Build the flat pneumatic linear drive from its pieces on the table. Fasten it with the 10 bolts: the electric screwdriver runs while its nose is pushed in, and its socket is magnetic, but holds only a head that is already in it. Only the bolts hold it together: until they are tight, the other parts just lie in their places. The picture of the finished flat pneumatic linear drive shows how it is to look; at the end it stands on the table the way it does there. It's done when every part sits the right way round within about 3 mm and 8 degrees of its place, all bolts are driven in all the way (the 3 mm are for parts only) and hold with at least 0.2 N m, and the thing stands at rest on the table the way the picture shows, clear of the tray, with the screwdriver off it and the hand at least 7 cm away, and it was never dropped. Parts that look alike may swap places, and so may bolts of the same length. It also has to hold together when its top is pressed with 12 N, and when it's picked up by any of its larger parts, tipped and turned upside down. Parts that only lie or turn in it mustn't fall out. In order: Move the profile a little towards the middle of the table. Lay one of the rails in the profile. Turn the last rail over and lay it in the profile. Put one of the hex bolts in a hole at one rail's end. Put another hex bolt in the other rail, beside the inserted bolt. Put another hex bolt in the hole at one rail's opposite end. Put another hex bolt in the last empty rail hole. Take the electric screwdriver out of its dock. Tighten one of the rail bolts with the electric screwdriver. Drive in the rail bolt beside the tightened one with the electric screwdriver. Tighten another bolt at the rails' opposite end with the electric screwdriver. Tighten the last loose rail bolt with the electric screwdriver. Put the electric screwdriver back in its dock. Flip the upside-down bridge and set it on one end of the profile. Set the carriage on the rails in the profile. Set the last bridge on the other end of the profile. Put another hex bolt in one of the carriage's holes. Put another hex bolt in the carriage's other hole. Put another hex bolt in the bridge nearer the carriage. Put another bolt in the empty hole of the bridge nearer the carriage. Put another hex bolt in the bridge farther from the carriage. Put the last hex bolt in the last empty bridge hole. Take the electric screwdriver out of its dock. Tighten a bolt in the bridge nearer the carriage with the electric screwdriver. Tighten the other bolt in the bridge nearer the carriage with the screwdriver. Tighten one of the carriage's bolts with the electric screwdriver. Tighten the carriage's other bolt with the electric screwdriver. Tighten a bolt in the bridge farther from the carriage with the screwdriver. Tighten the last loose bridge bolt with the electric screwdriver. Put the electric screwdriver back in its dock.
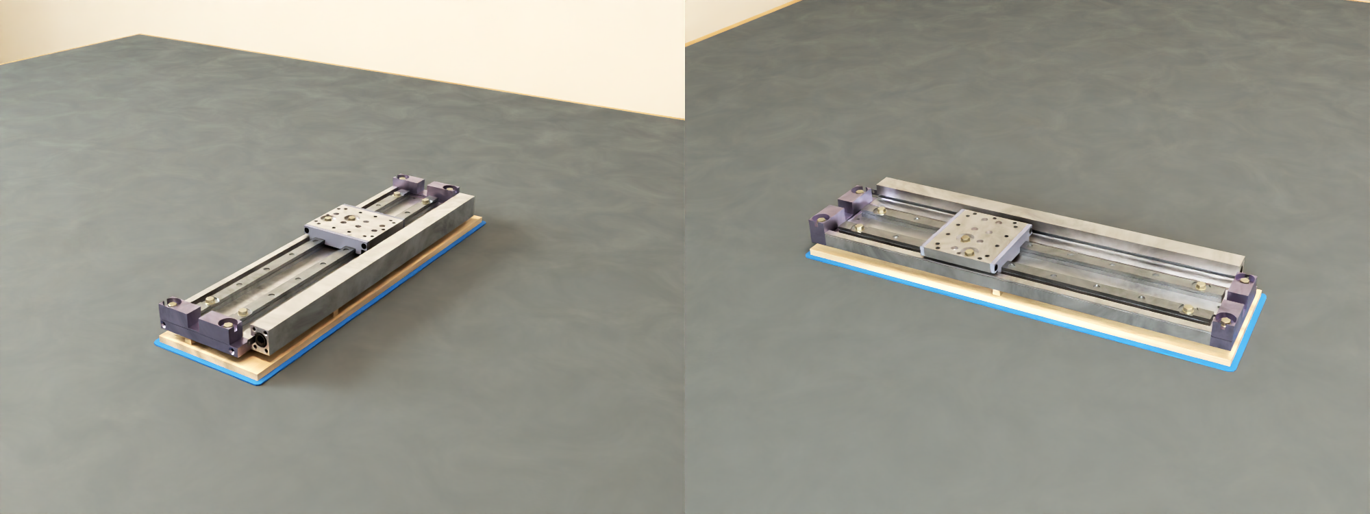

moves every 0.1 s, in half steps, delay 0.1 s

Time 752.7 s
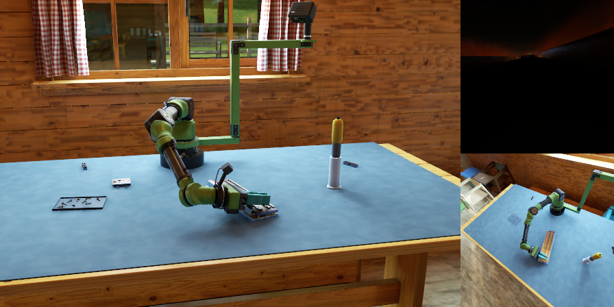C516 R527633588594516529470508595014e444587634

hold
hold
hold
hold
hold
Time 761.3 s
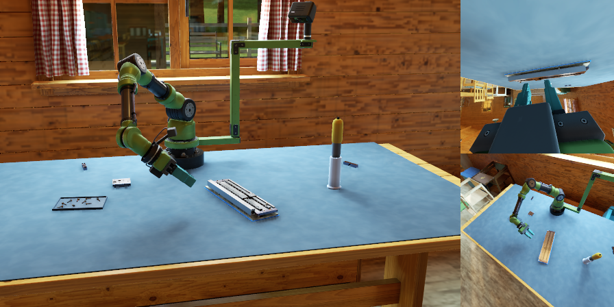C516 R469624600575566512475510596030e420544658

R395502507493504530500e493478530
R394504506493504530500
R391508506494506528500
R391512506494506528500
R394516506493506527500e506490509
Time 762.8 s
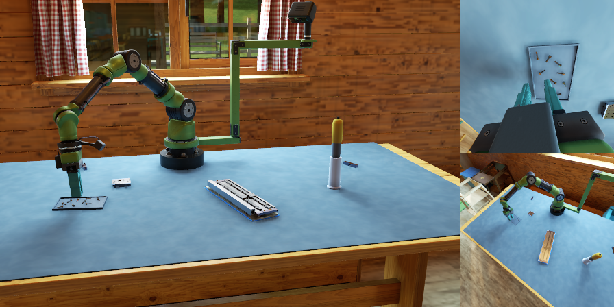C516 R383634597508599487482514597030e414542664

R472514497
R490506498
hold
hold
hold
R500500500
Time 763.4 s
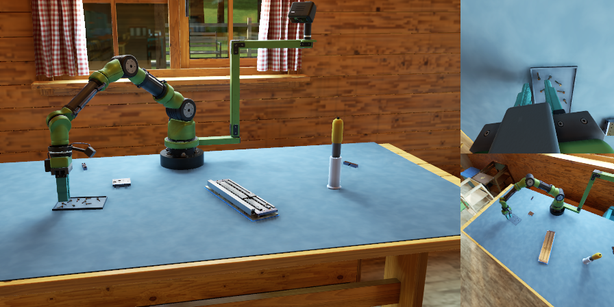C516 R376637597502599486482514597030e412545663

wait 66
R500502500499498501481
R501506501499494501500
R503510503500492500500
R500514503500492500500
R499514501
R499512501500498500500
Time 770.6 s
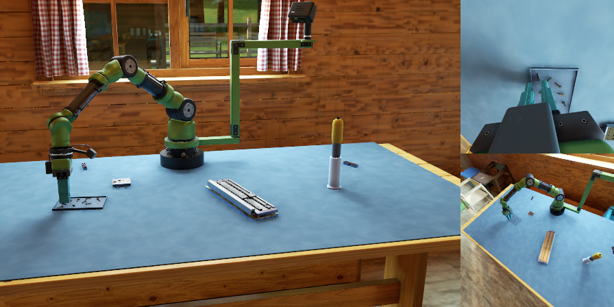C516 R376639597503599486477514596012e411546663

R500512500
R500512500
R501510501
R501508501
hold
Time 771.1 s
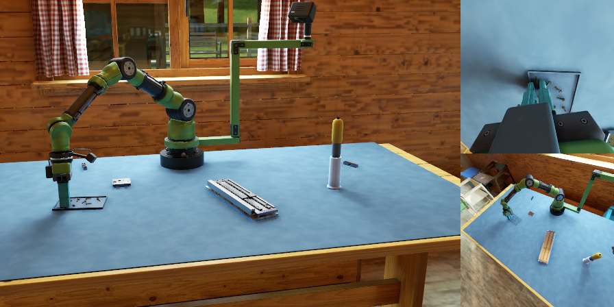C516 R376642597503599486476514596011e411547662

hold
R500502500500500500489
hold
hold
hold
hold
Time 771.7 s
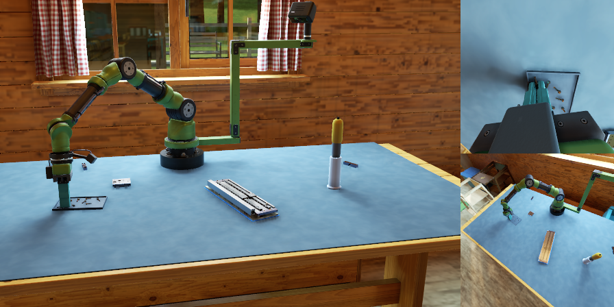C516 R376643598503599486476514596006e411547662

hold
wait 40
R507494502501500499500
R520476503501500496500e503486511
R544462505503500489500
R573462510506498480500
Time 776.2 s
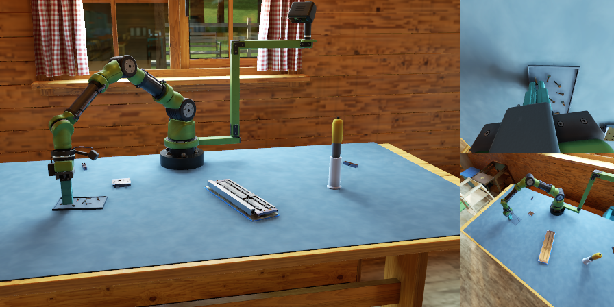C516 R379639598505599487476514596006e411546663

R597468508509498475500
R609472506509498472500
R613476502509498472500
R610480502509500469500
R612480500509500469500
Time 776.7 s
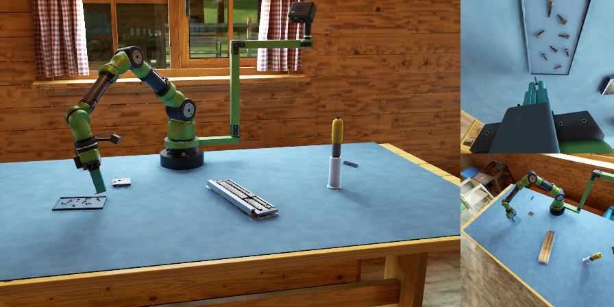C516 R406631600528596495478512597006e417539666

R610478499507498470500
R610478496507498470500e506500494
R609478492509500469500
R609484492509500469500
R608488490509498469500
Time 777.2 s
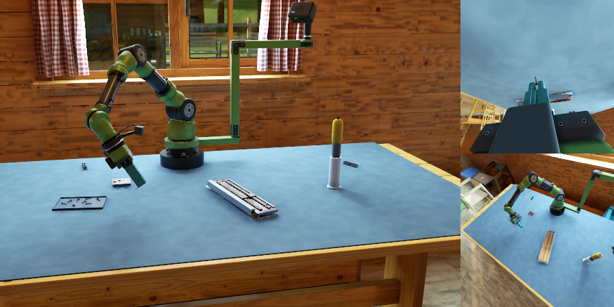C516 R437626600554584503480509598006e420538664

R605492487508500468500
R606494480506500469500
R604496480507500470500
R602498482507500470500e499536470
R602502482506502469500
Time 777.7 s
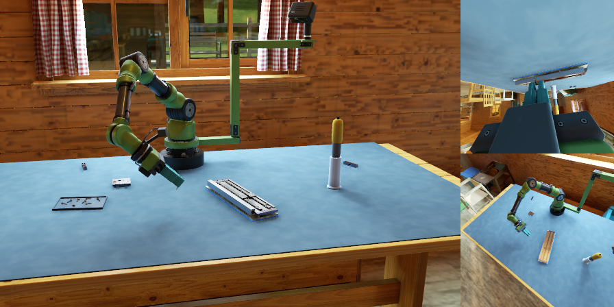C516 R466624597576564510482506598006e422544657

R602502479506502469500
R601502475505502470500
R602504470506502472500
R604506469506502472500
R604506472506502472500
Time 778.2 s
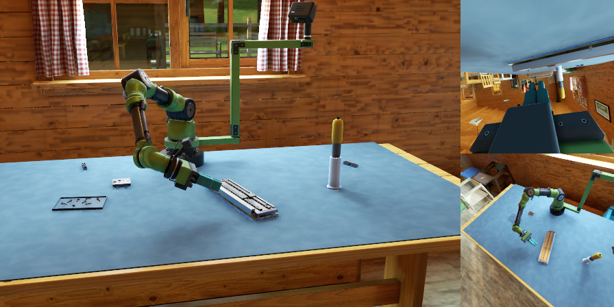C516 R495625591591540513484504599006e425557647

R597508473505502473500
R588512470503502475500
R570518474503504480500
R548522484502504487500
R526520492500502494500
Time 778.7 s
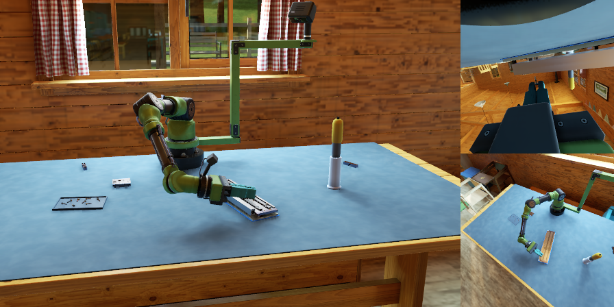C516 R519628584597518513486502599006e435575637

R510510496
hold
hold
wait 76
R500502503
R500506503
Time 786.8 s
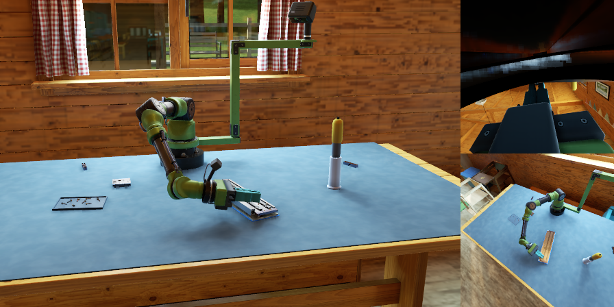C516 R521630584598517513487502599006e437579636

R499508501
R499508501
R499506501
R500506500
R500508500
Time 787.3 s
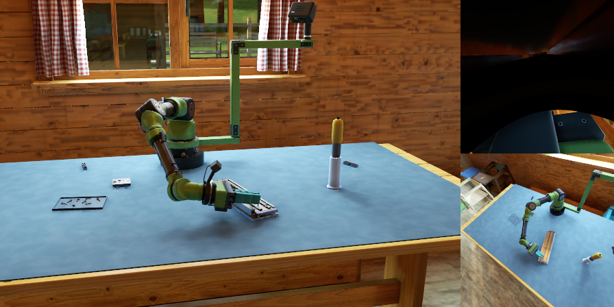C516 R521632584598517513487502599006e437579636

R501506501
R499504501
R499506501
hold
hold
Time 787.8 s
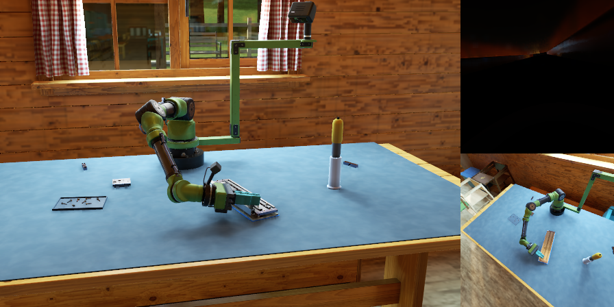C516 R521632584598516513487502599006e437580636

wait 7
R500506503
R501504504
hold
hold
hold
R500504503
hold
R499504504
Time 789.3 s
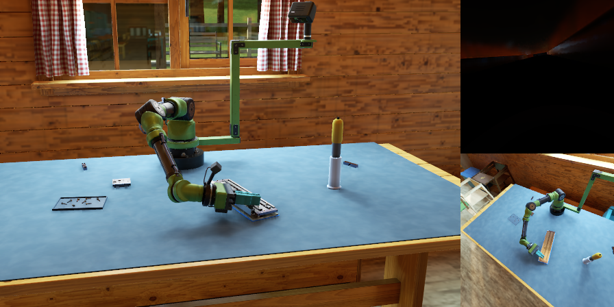C516 R521633585598516513487502599006e437580636

R497504503
hold
R497504500
hold
R496504499
R497502497
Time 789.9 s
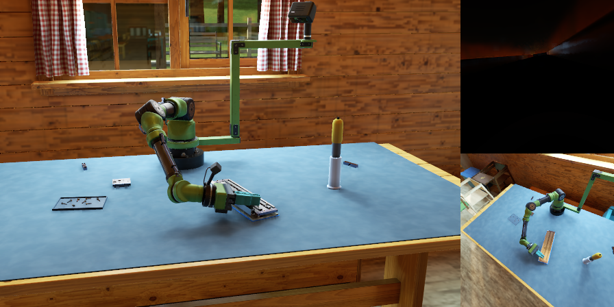C516 R521633585598516513487502599006e437580636

hold
R499500496
hold
hold
R500498497
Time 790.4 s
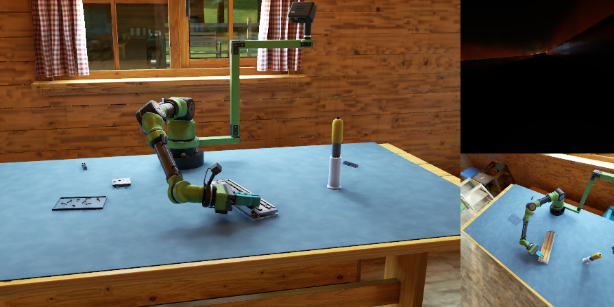C516 R521633585598517513486502599006e437581635

hold
R501500499
R501500501
hold
R500498503
hold
R500500503
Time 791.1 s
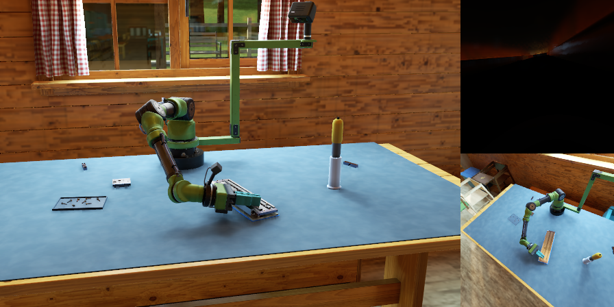C516 R521633585598517513487502599006e437580636

R499500501
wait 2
R497502500
R499502499
R499504499
R499504499
hold
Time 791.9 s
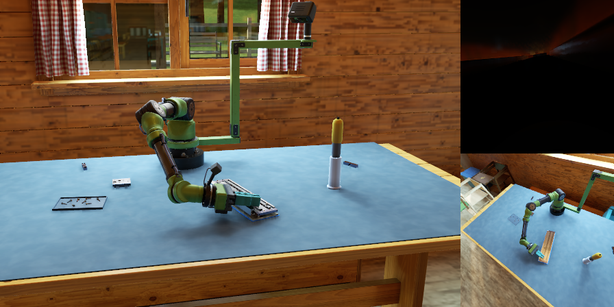C516 R521633585598516513486502599006e437581636

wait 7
R497500500500500500514
R497500500500500500508
hold
hold
hold
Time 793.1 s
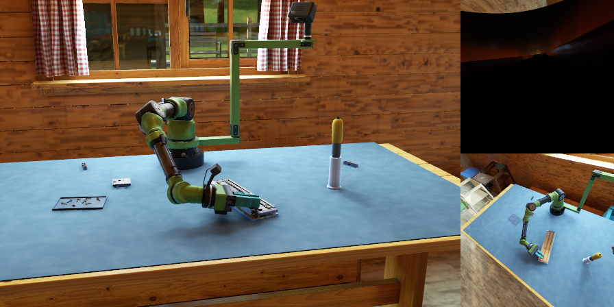C516 R520634585598516513487502599014e437581636

hold
hold
hold
hold
hold
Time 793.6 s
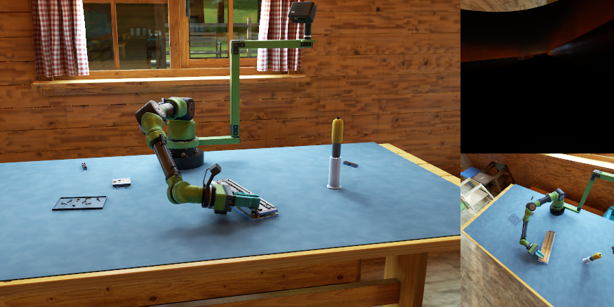C516 R520634585598517513486502599014e437581636

hold
hold
hold
hold
hold
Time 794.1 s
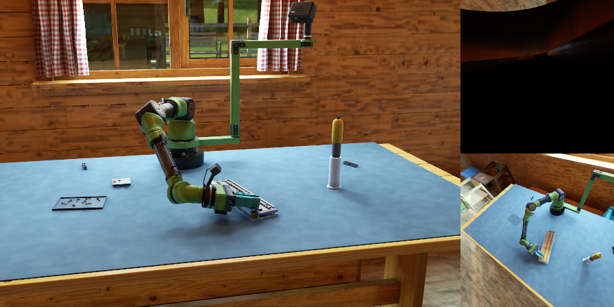C516 R521634585598517513486502599014e437581636

hold
hold
hold
hold
hold
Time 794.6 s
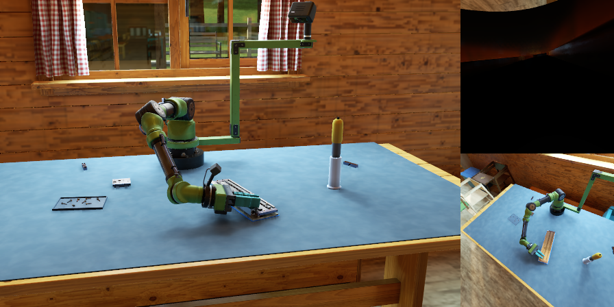C516 R521634585598517513486502599014e437581636

hold
hold
hold
hold
hold
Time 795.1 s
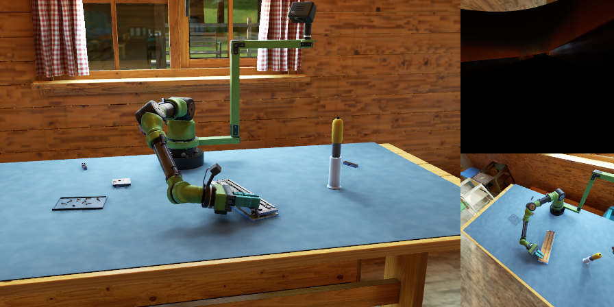C516 R521634585598517513486502599014e437581636

hold
hold
hold
hold
hold
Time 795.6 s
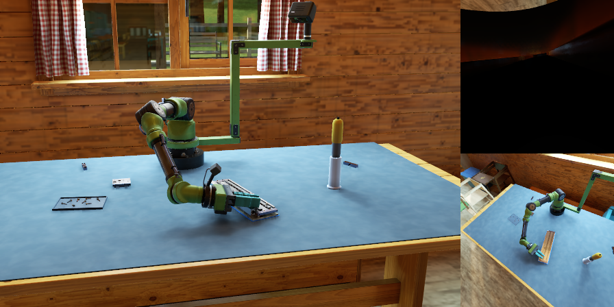C516 R521634585598517513486502599014e437581636

hold
hold
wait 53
R496490501500502503500
R483476505500506506500
R463470511500514511516e456438526
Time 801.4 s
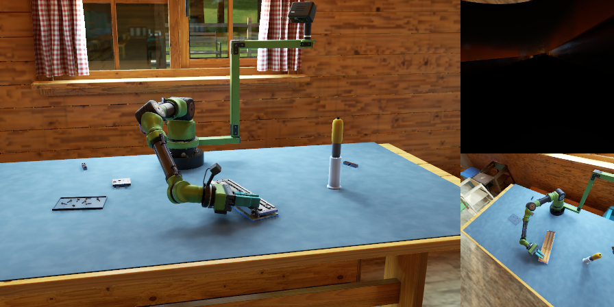C516 R520633585598517513487502599014e436579636

R440474516500522517500
R425480520500526523500
R418488519501528524500
R416494517503528523500
R415496513505528523500
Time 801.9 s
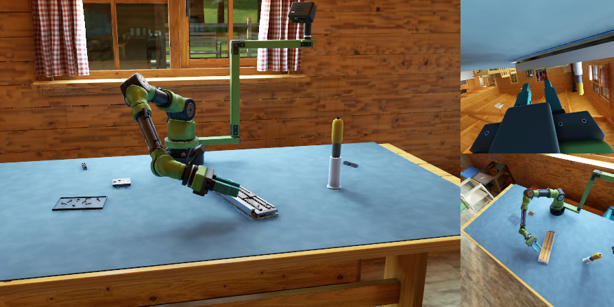C516 R503627589594533492508502600030e423558647

R416496512507528524500
R418492516507528524500
R419492520508528523500
R422494517510528521500
R423496516511528520500e514454545
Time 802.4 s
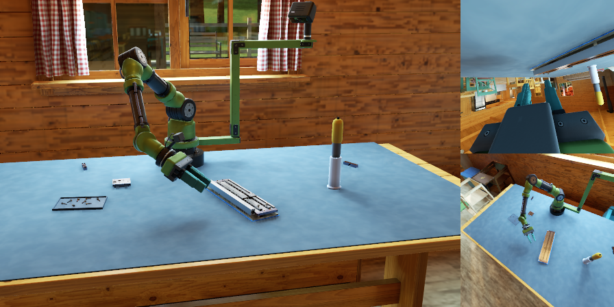C516 R480625592579554470534502594030e420539662

R425496515511528520500
R422500514512528521500
R423502516514528520500
R422504517515528519500
R419504517517528517500
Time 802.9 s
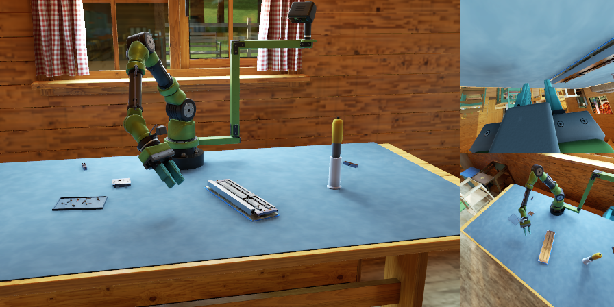C516 R459624596556571458558501581030e426527674

R416502514517528517500
R419502514517528517500
R419506514518528516500
R418510513520528514500
R418510510521528513500
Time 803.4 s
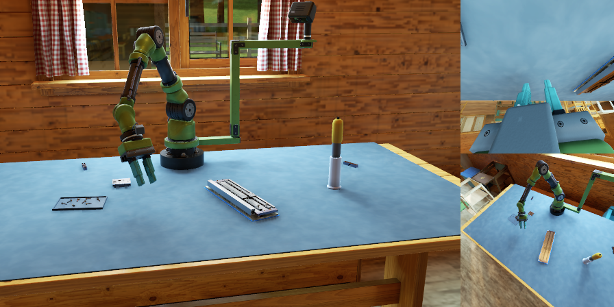C516 R436625600532585458578501563030e433523677

R419512512520528512500
R421514513521530510500
R421516513523530509500
R422514512523528509500
R425516512523528509500
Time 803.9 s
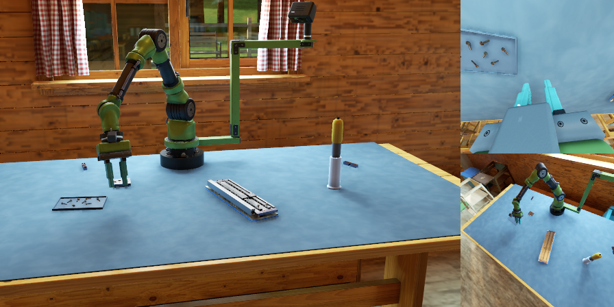C516 R413629602513595470592500539030e436525672

R425516512524528507500e491528465
R425514512524528505500
R425514512523528503500
R428516509523528503500
R438520508518522502500
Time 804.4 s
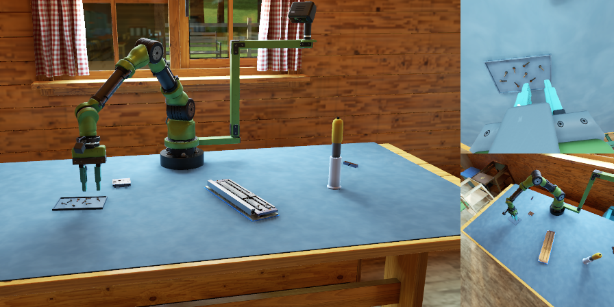C516 R392633605502599490599500513030e433534661

R456524506513514502500
R474520505507508502500
R491510503501504501500
hold
hold
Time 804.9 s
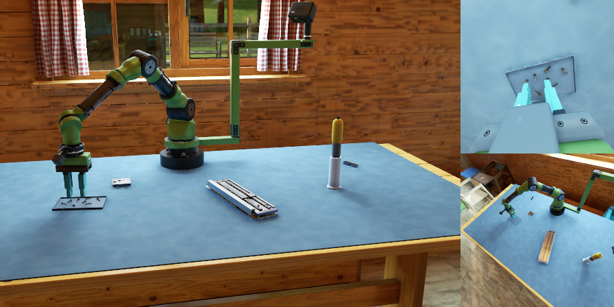C516 R382638606500600501600500500030e429542655

hold
hold
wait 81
R499496499500494500500
R499490499500486500500
R499490499500476500500
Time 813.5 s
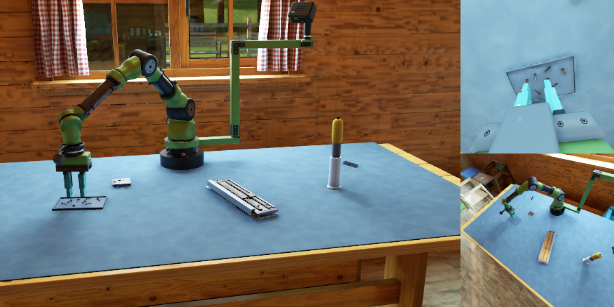C516 R382637606499600500600501503030e429542655

R501494499500468500500
R503498500500464500500
R503500500500464500500
R503500497500464500500
R500500497500464500500
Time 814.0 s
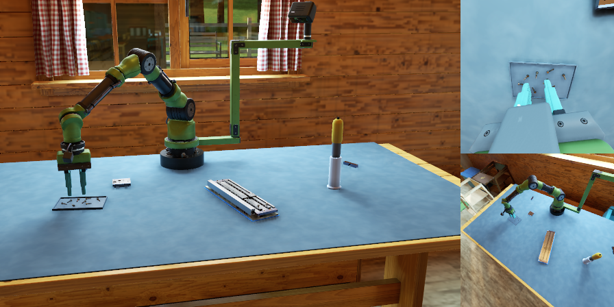C516 R382636606499600500594501534030e428540657

R500500497500464500500
R500500500500464500500
R501500499500464500500
R501500499501464499500
R501500499501464499500
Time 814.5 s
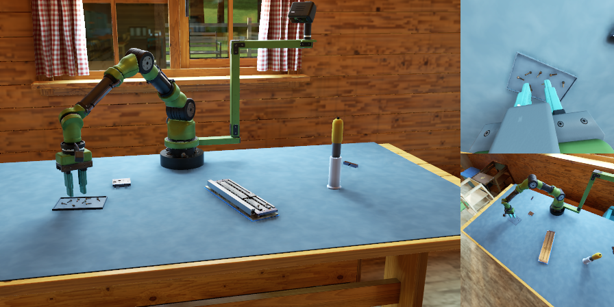C516 R383636605499600500577501564030e426540658

R500500500500464500500
R501502499500464500500
R501502499500464500500
R503502497500464500500
R503500497500464500500e487498510
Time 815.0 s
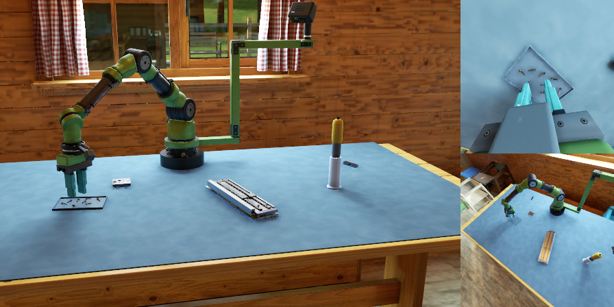C516 R383636605499600500550500587030e424540659

R503500497500464500500
R501500499500462500500
R501500501500462500500
R501500501500464500500
R501500499500464500500
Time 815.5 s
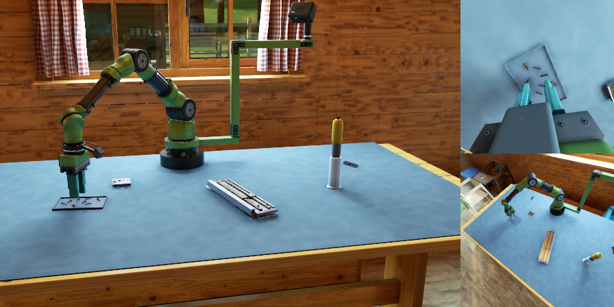C516 R384636605499600500516500599030e422540661

R500502497500464500500
R503502497500464500500
R501500499500464500500
R501500499500464500500
R500500500500464500500
